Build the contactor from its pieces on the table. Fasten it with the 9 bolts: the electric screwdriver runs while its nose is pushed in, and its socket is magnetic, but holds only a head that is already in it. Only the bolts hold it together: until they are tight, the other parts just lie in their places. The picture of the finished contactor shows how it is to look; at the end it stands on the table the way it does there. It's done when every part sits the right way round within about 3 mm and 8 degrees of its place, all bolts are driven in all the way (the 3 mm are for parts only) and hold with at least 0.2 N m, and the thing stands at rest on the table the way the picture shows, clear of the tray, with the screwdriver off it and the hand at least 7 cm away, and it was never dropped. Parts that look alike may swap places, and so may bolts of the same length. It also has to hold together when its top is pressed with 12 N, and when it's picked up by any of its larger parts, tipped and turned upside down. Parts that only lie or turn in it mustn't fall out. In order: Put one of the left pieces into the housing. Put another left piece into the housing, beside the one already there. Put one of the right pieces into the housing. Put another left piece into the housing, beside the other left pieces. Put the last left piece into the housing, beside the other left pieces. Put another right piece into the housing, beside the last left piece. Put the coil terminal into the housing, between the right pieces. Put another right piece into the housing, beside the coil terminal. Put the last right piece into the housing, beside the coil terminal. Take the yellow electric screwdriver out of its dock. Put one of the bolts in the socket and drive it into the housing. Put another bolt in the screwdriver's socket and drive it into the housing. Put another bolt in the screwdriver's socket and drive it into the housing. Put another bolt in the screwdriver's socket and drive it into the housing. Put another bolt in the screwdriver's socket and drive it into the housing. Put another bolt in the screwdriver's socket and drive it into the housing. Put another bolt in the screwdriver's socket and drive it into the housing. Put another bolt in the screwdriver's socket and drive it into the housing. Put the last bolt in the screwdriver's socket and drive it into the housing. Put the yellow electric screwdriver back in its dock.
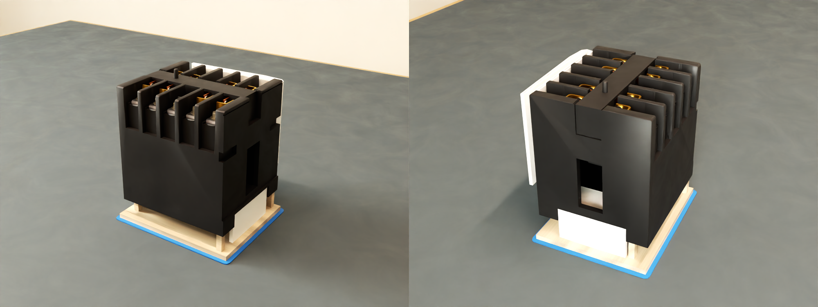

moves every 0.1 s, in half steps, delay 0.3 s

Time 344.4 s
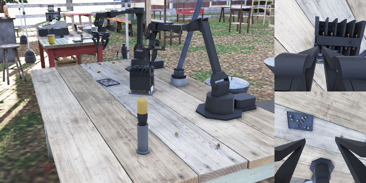C518 R436579721496600494433502574066 L516590649491597479402494517007

hold
hold
hold
hold
hold
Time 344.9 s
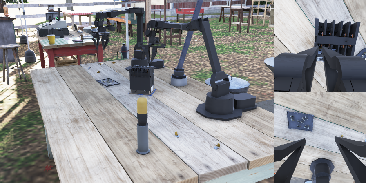C518 R436579721496600494433502574066 L516587649491597480402494517007

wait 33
L499466503
hold
hold
hold
hold
hold
hold
hold
hold
hold
hold
hold
hold
hold
hold
hold
hold
hold
hold
hold
hold
hold
hold
hold
hold
L499466503
L495462497
L489456493508504506503
L477454474507510502500
L460456450508518499507
L444462422510526499500
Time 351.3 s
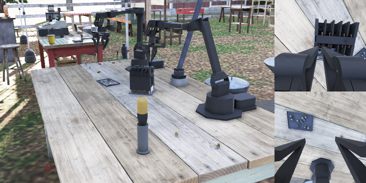C518 R436579721496600494433502574066 L516587649491598480402494517007

L432472398510532499505
L433486381510536499500
L437498376508538497505
L445506375508540497500
L450514377507540496505
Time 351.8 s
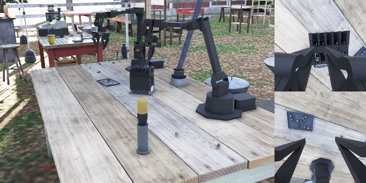C518 R436579721496600494433502574066 L507586638492598483406498534021

L457518377507540496500
L461522378505540496505
L469522376506538498500
L475524375506538498504
L483524375506538498500
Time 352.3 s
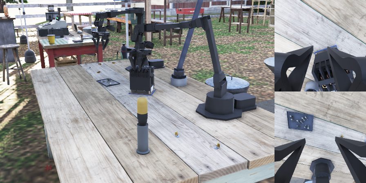C518 R436579721496600494433502574066 L497592614495599488420503560035

L491524372506538500500
L499524372507540502500
L505524372507538502500
L514526373507538502500
L520526373506538504505
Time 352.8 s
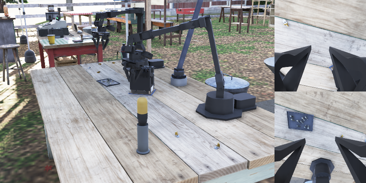C518 R436579721496600494433502574066 L493601589498600492440505580040

L529526378506536504500
L533522385504534507500
L530514408503528508497
L522506434503520508500
L511494463
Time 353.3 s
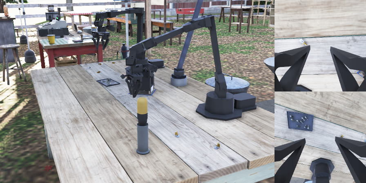C518 R436579721496600494433502574066 L497611565498600496466503594045

L502488482500506506500
hold
hold
hold
hold
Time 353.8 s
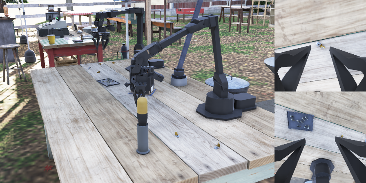C518 R436579721496600494433502574066 L501615554498600498476501597042

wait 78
L495480497500500506503
L494480500498508507500
L490480501496520508489
L491482505494544506500
L494484508489568506485
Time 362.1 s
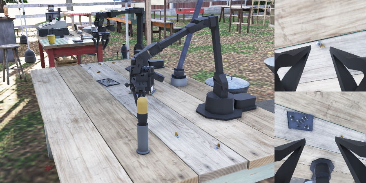C518 R436579721496600494433502574066 L502615554498600498477501597045

L498486513486590503500
L501488515484604501492
L501488515483612499500
L500488513483614499494
L500488513482614498500
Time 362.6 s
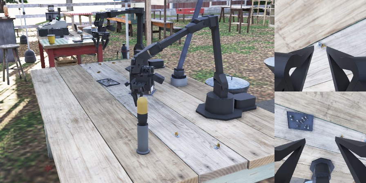C518 R436579721496600494433502574066 L502615555497600495516506599023

L500488513482614498500
L500488513482614496500
L500488513481614494500
L502498512482610489500
L504510513483606487503
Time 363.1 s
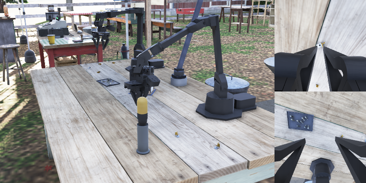C518 R436579721496600494433502574066 L503617557495599487582511556013

L506516511487590485500
L505516509489570487495
L504512505493544492500
L501506504
hold
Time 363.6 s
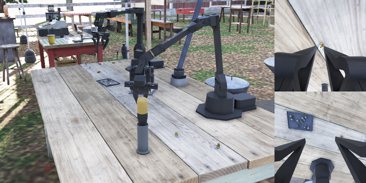C518 R436579721496600494433502574066 L504619559493598481599504487016

L499498503498506501500
hold
hold
hold
hold
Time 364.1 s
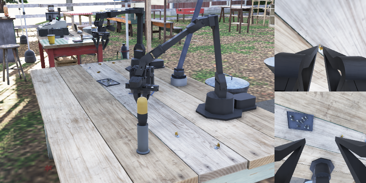C518 R436579721496600494433502574066 L504621559494598480596501474011

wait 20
L496496501501500502500
L496500499499498503500
L495506497499496503500
L494512496498494501500
L494516496496496501500
L496518495
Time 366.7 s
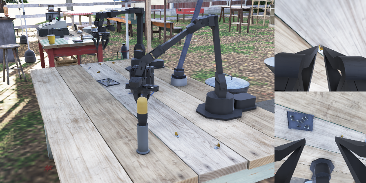C518 R436579721496600494433502574066 L504621559494598480597501474011

L494516496
L497512497
hold
hold
hold
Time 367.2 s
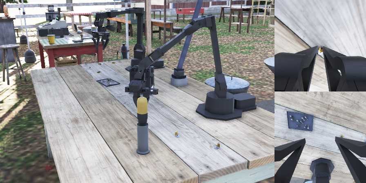C518 R436579721496600494433502574066 L504625559495597478597500476011

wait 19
L497496499
L497496499501500502500
L497498499503500501500
L497500497
L499500496504500501500
hold
L497498497
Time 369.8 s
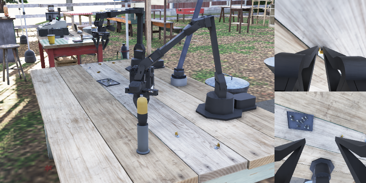C518 R436579721496600494433502574066 L504626559495598479597500475011

hold
hold
hold
hold
hold
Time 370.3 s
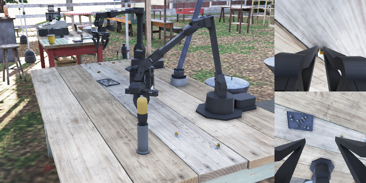C518 R436579721496600494433502574066 L504627559495598480597500476011

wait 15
L495490497
L489480499500502506500
L486468503501500508500
L484462501
hold
L487476498498500507500
L491492497497500505500
L491498497
L493500498
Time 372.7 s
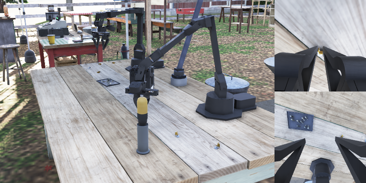C518 R436579721496600494433502574066 L504626559496598480597500476011

hold
hold
hold
hold
hold
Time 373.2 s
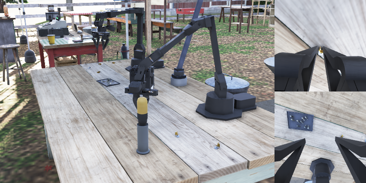C518 R436579721496600494433502574066 L504626558494598480597501476011

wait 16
L498496501500498500489
L496494501501498502500
hold
hold
hold
hold
hold
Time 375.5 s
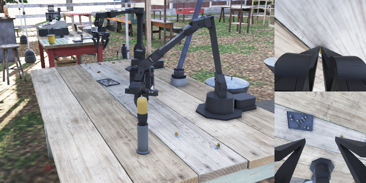C518 R436579721496600494433502574066 L504626558495598480597500476002

hold
hold
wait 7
L494490500
L490480501499500504500
L486464503501500508500
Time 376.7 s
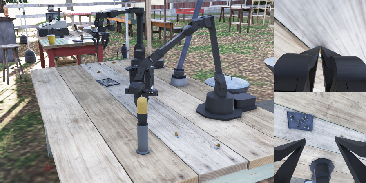C518 R436579721496600494433502574066 L504626558495598480597500476002

L482446510502492512500
L479428524504476518500
L477418544506452523500
L479412568510430528500
L493500492498514501500
hold
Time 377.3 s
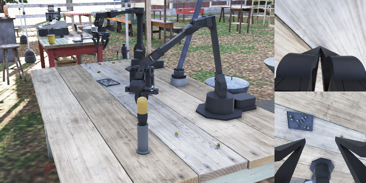C518 R436579721496600494433502574066 L504622560494598480599502484000

hold
hold
hold
hold
hold
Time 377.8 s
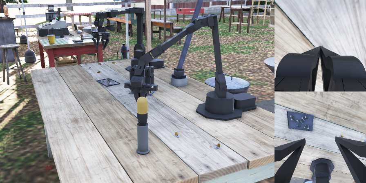C518 R436579721496600494433502574066 L503621559493598480599503483000

hold
L497492499501500502500
L496476499501500504500
L492460503500498506500
L490454501
L485454501
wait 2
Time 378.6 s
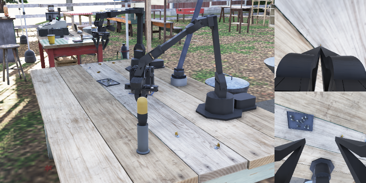C518 R436579721496600494433502574066 L504620559495598480599502483000

hold
hold
hold
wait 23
L486474503501496510514
L485472499504486511506
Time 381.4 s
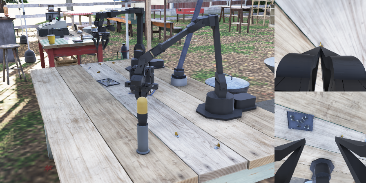C518 R436579721496600494433502574066 L504619559495598480599502484000

L485472494504470513509
L484474491508446516500
L483476487510424518513
L483480487515406518500
L483482487515396518510
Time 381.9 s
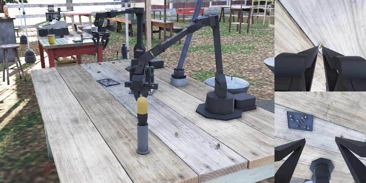C518 R436579721496600494433502574066 L504618559495598481600505497011

L485484486517392518500
L483484487516392516509
L483480487516392516500
L480478486515390514504
L480478486515390512500
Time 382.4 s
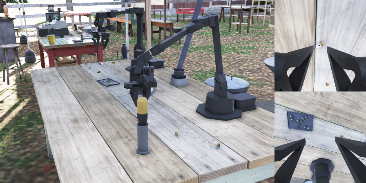C518 R436579721496600494433502574066 L503617557497599487577511562038

L481478487515392512500
L481478487514396510500
L480476490511406509500
L482478489509426508500
L484480491506448506500
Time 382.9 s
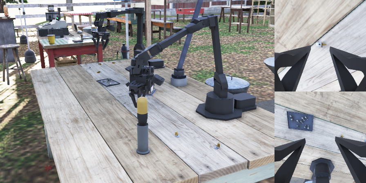C518 R436579721496600494433502574066 L502616555498600495512506599042

hold
L485484494502486506500
hold
hold
hold
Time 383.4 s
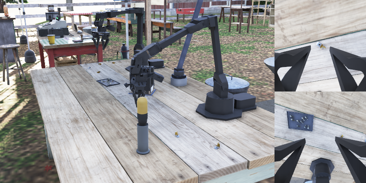C518 R436579721496600494433502574066 L501615554498600498477502597042

hold
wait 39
L491486499499502504503
L494482500497516505500
L497480503494538506489
L498482507489564506500
